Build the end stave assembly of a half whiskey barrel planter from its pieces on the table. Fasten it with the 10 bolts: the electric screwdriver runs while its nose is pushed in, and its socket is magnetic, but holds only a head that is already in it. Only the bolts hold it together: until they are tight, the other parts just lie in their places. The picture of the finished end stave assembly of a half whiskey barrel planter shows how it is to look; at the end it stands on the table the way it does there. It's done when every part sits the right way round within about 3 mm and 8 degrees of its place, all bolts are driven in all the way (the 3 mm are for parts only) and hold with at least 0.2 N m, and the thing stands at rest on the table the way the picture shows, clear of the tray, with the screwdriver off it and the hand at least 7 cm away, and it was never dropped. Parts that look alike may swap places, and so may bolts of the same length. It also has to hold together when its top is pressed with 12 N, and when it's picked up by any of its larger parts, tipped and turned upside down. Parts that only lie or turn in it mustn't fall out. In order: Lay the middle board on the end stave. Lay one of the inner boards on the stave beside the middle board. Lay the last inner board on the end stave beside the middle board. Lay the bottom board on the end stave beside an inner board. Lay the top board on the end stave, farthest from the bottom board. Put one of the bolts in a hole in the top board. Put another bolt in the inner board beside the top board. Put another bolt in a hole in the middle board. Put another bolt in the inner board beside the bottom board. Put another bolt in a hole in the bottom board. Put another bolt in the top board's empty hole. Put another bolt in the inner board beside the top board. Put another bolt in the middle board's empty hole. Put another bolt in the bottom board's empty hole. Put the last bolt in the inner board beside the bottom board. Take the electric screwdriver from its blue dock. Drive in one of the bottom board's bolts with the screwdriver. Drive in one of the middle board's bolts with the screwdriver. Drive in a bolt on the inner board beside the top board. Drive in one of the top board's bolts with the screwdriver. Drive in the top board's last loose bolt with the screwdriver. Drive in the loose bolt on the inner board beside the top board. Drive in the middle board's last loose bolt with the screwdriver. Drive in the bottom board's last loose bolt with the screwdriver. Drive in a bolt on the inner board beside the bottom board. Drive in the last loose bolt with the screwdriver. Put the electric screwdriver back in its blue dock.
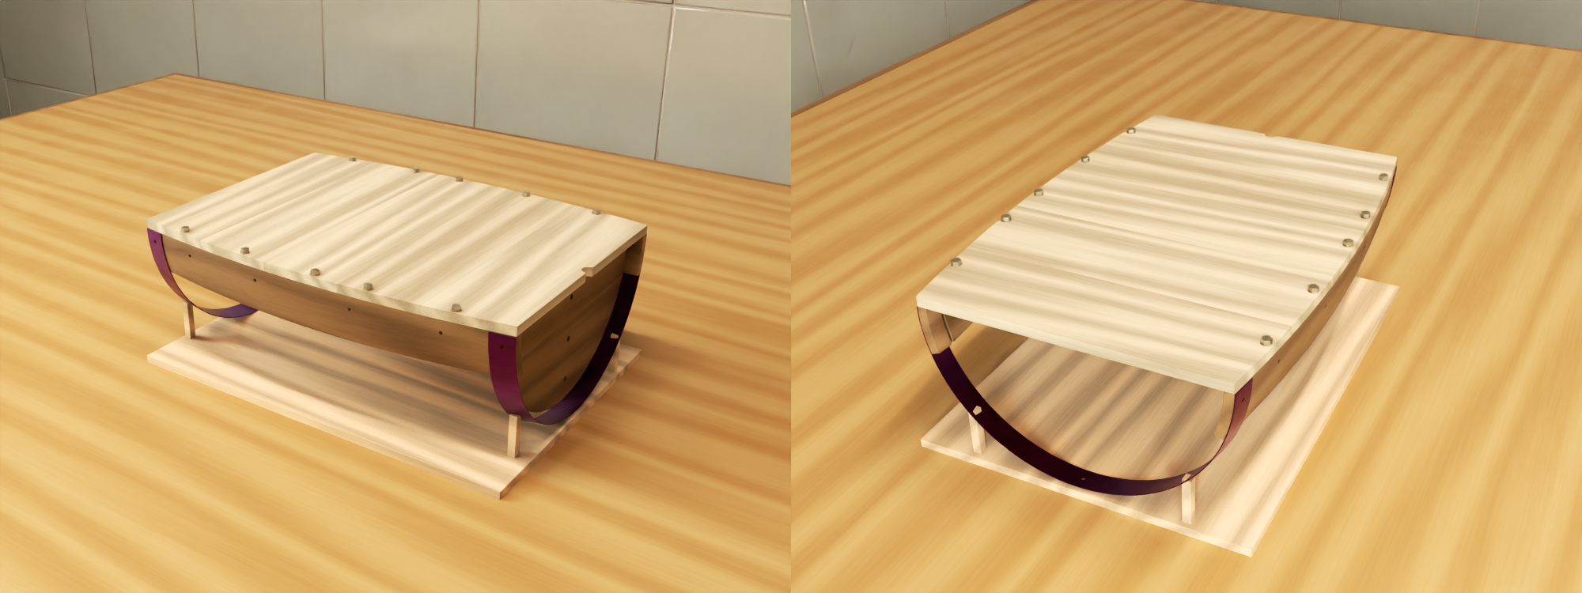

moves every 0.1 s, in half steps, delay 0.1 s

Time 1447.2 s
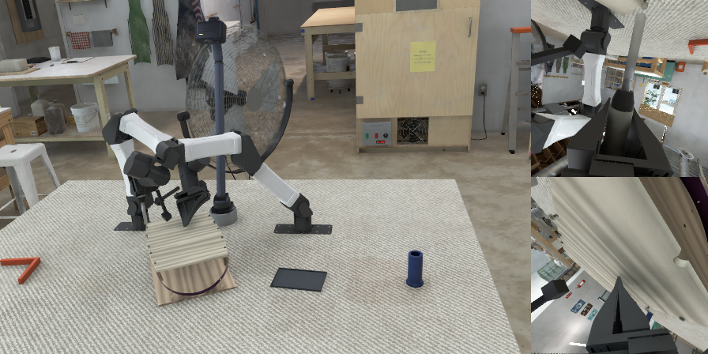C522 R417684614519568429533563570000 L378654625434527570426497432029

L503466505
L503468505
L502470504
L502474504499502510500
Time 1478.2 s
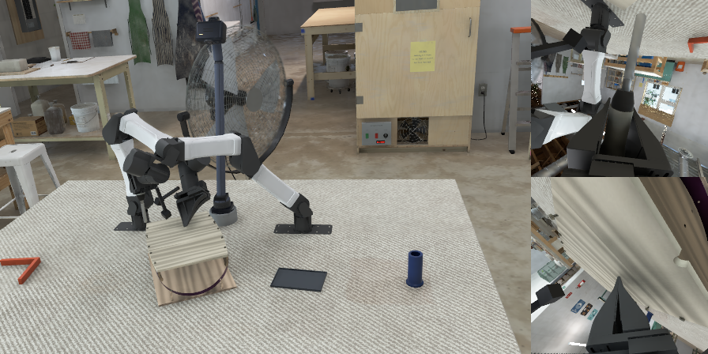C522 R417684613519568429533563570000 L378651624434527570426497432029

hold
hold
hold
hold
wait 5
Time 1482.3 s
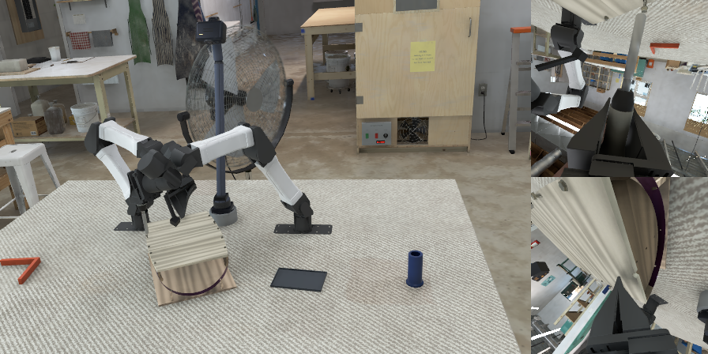C522 R413683629552568448495563577000 L381653607418527550447498415029

R460570535
hold
hold
R457568535525500525500
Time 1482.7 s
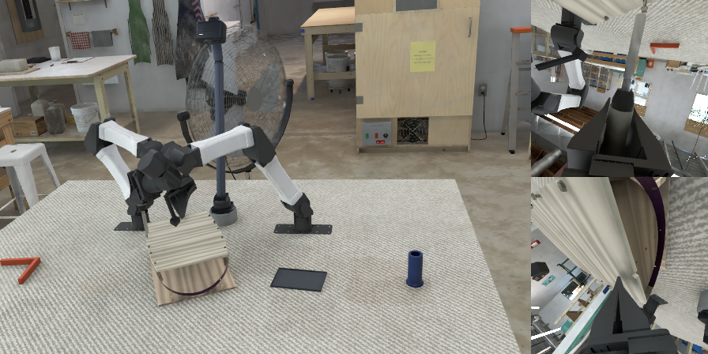C522 R413683629552568448495564577000 L381653607418527550447498415029

hold
hold
hold
hold
hold
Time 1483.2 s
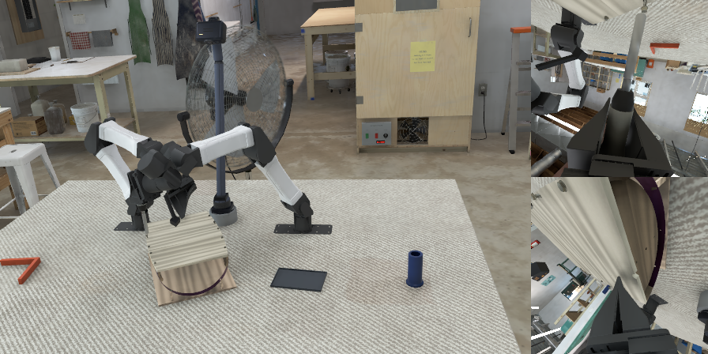C522 R413684629552568448495563577000 L381653607418527550447498415029

hold
hold
hold
hold
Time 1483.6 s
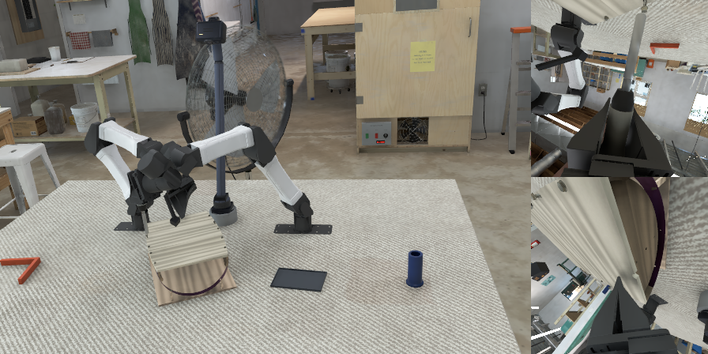C522 R413684629552568448495563577000 L381653607418527550447498415029

hold
hold
hold
hold
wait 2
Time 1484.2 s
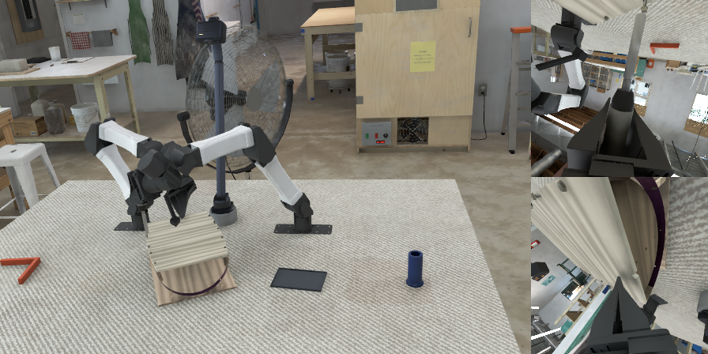C522 R413684629552568448495563577000 L381653607418527550447498415029

hold
hold
hold
hold
hold
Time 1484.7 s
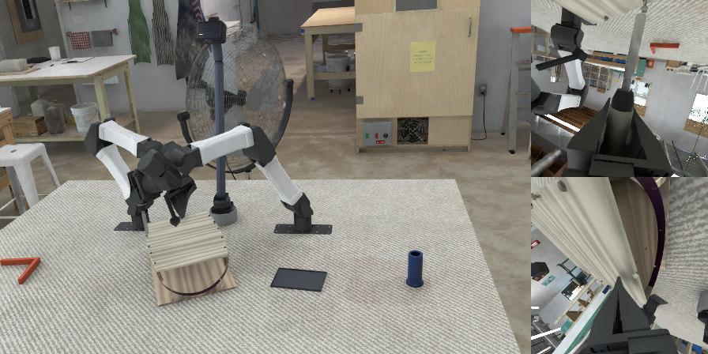C522 R413684629552568448495563577000 L381653607418527550447498415029

hold
hold
hold
hold
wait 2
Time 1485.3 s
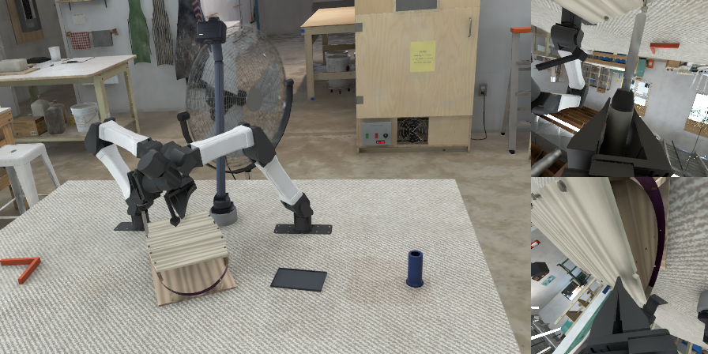C522 R413684629552568448495563577000 L381653607418527550447498415029

hold
hold
hold
hold
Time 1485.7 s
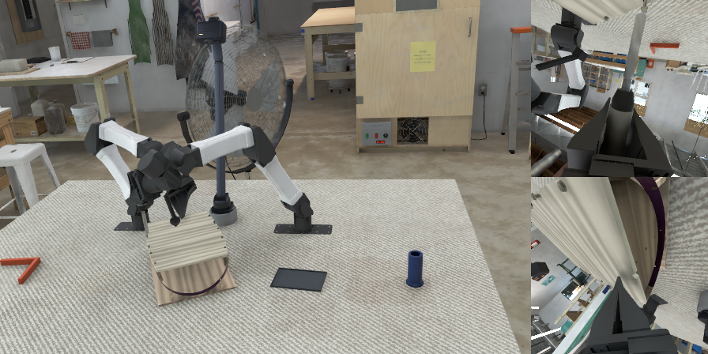C522 R413684629552568448495563577000 L381653607418527550447498415029

hold
hold
hold
hold
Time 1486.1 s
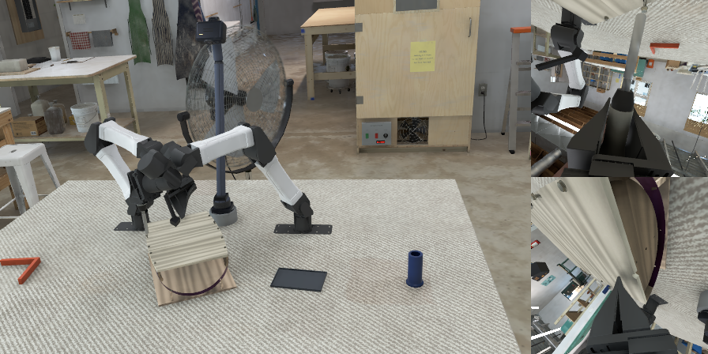C522 R413684629552568448495563577000 L381653607418527550447498415029

hold
hold
hold
hold
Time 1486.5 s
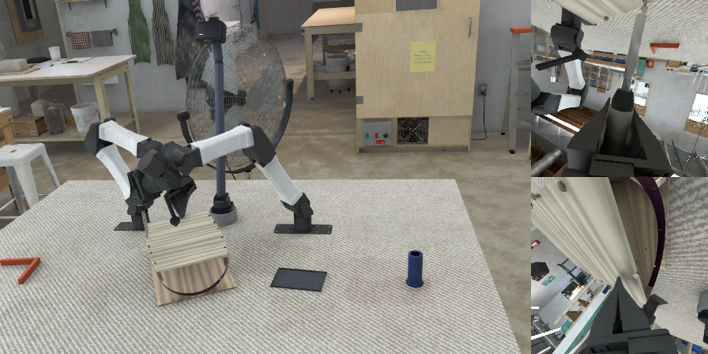C522 R413684629552568448495563577000 L381653607418527550447498415029

hold
hold
hold
hold
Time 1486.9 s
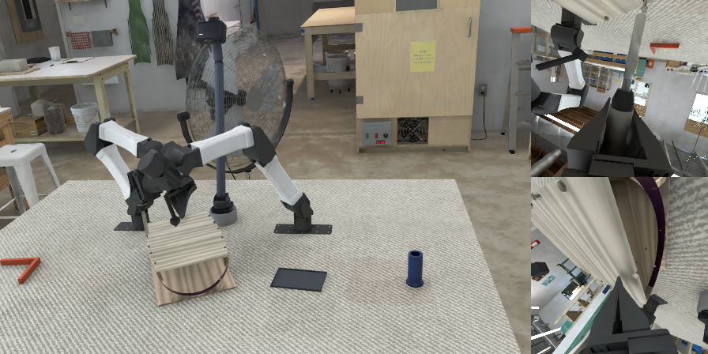C522 R413684629552568448495563577000 L381653607418527550447498415029

hold
hold
hold
hold
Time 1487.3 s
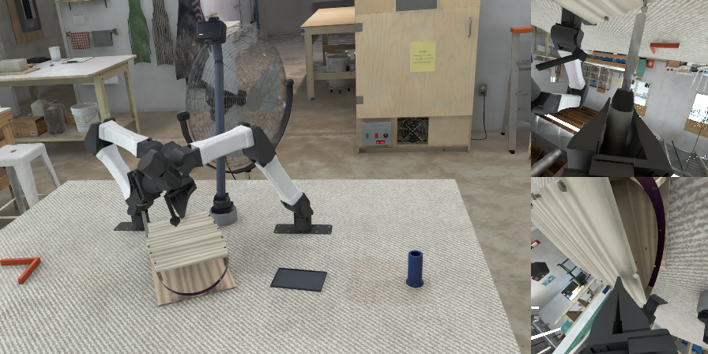C522 R413684629552568448495563577000 L381653607418527550447498415029

hold
hold
hold
hold
hold
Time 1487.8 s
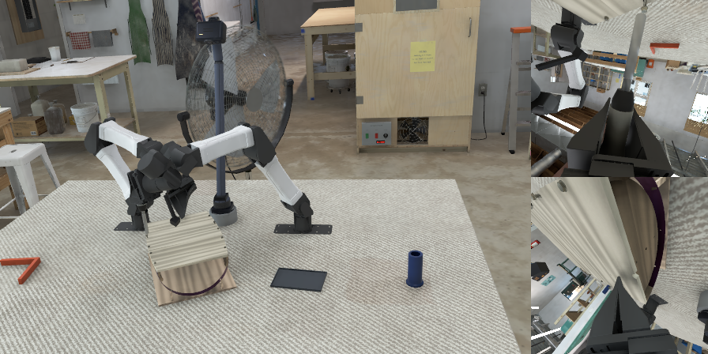C522 R413684629552568448495563577000 L381653607418527550447498415029

hold
hold
hold
hold
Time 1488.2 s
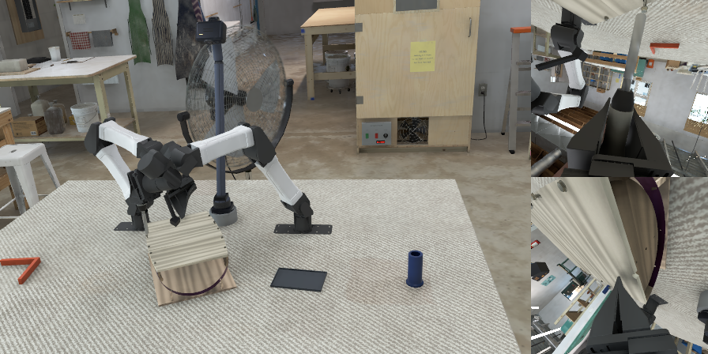C522 R413684629552568448495563577000 L381653607418527550447498415029

hold
hold
hold
hold
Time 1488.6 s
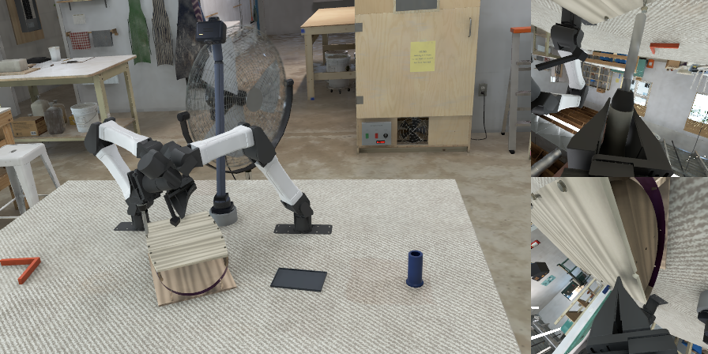C522 R413684629552568448495563577000 L381653607418527550447498415029

hold
hold
hold
hold
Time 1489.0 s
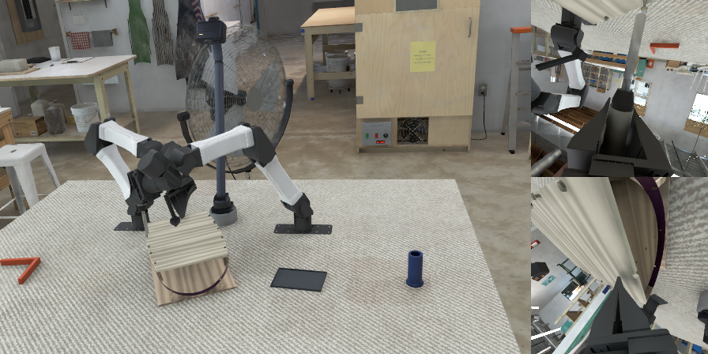C522 R413684629552568448495563577000 L381653607418527550447498415029

hold
hold
hold
hold
hold
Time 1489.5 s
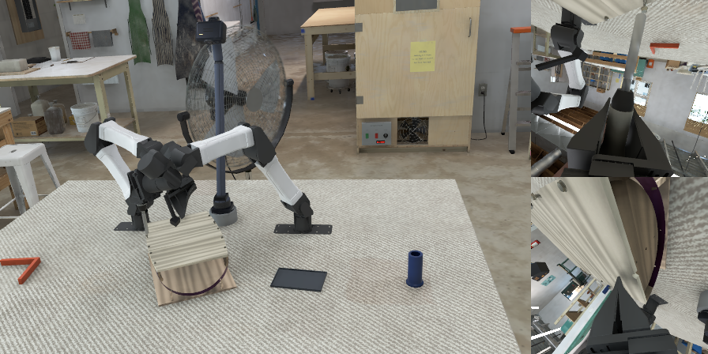C522 R413684629552568448495563577000 L381653607418527550447498415029

hold
hold
hold
hold
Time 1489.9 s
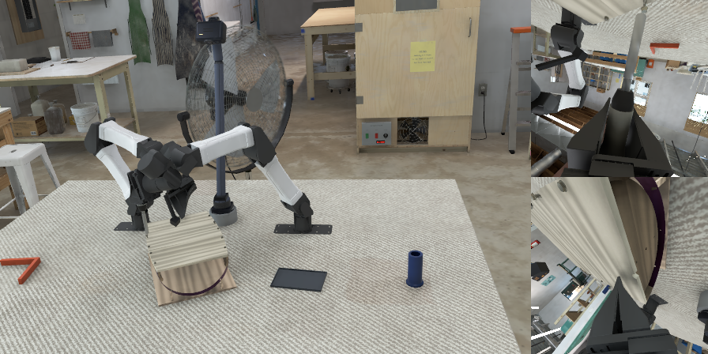C522 R413684629552568448495563577000 L381653607418527550447498415029

hold
hold
hold
hold
hold
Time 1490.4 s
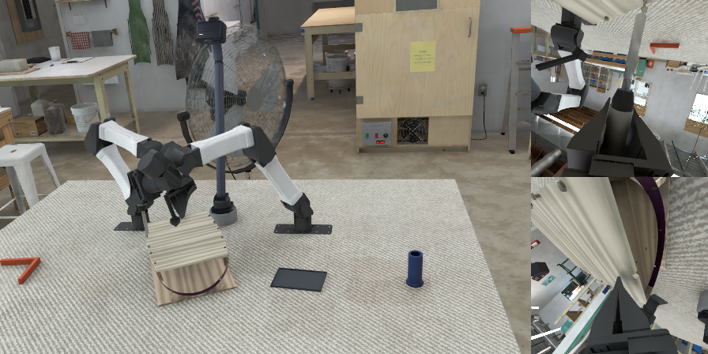C522 R413684629552568448495563577000 L381653607418527550447498415029

hold
hold
hold
hold
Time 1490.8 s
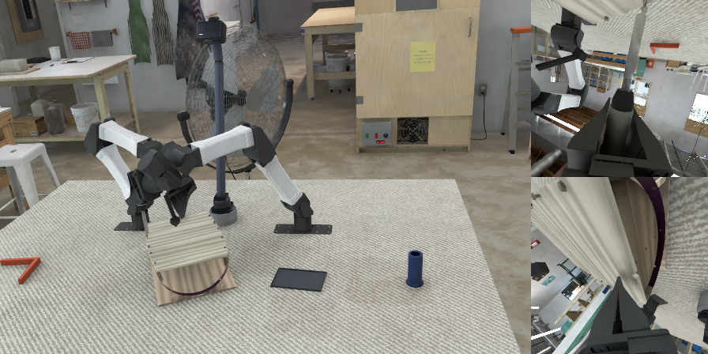C522 R413684629552568448495563577000 L381653607418527550447498415029

hold
hold
hold
hold
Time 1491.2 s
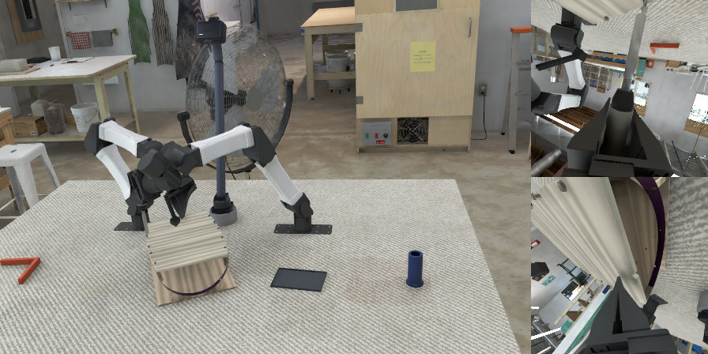C522 R413684629552568448495563577000 L381653607418527550447498415029

hold
hold
hold
hold
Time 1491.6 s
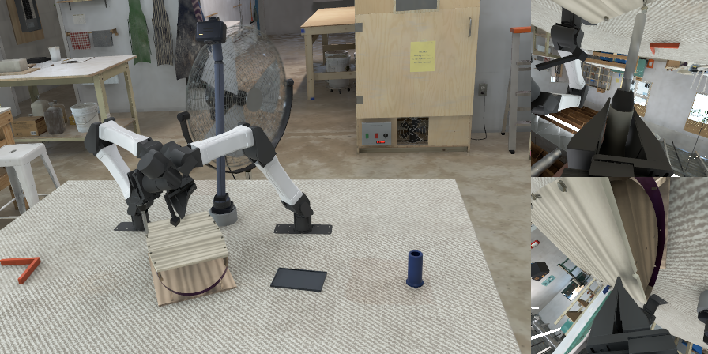C522 R413684629552568448495563577000 L381653607418527550447498415029

hold
hold
L499458503
L496464505494504515500
L495468503
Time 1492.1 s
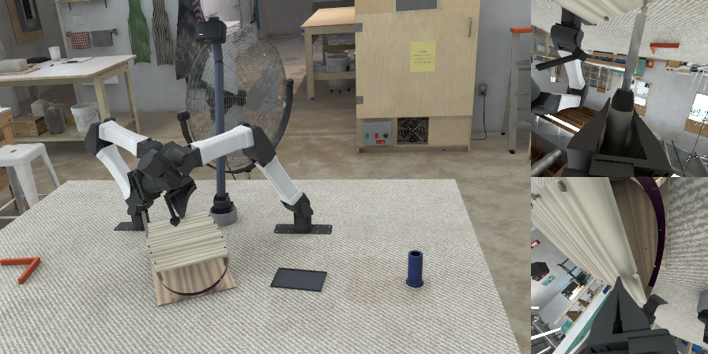C522 R413684629552568448495563577000 L381653608418527551447498415029

L496468502
hold
L499466503495504512500
L500470504496504509500
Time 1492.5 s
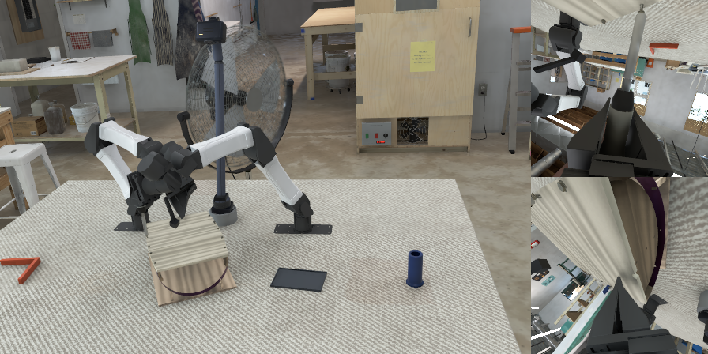C522 R413684629552568448495563577000 L380655607418526550447497415029

L499476507498504508500
L502480504497502506500
L504486503498502505500
L504490503499502503500
L497490511
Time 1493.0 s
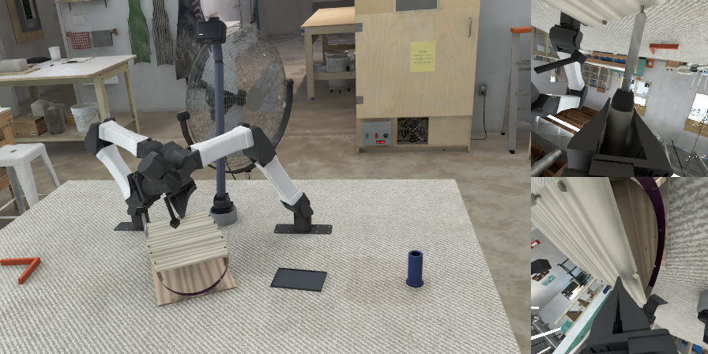C522 R413684629552568448495563577000 L380655607418526551447498415029

L495488507
L492486507497502504500
L491486505498502505500
hold
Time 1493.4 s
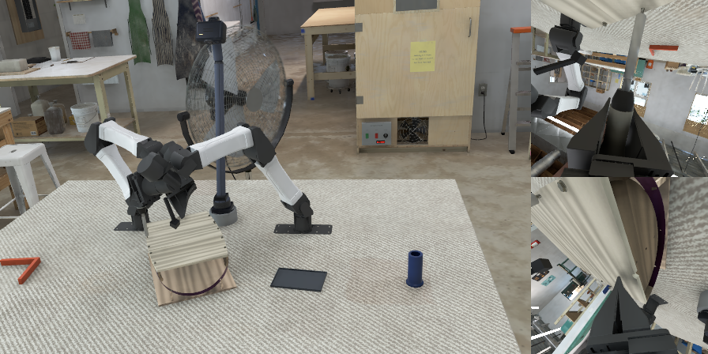C522 R413684629552568448495563577000 L380656608418527550447498415029

hold
L492482507
hold
hold
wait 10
